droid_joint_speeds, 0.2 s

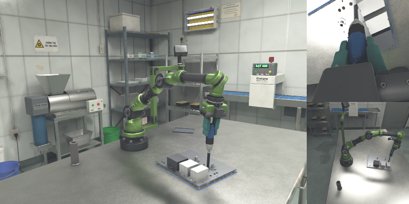R joints 3 49 -12 43 -34 121 -23, 521 -65 968, -15 2 -99, -48 -87 6, 30. Camera 948 -901 1259, -65 74 -18, 75 66 -2

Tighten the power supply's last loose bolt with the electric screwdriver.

[0.00, -0.01, 0.00, 0.02, 0.01, -0.01, 0.01, 1.00]
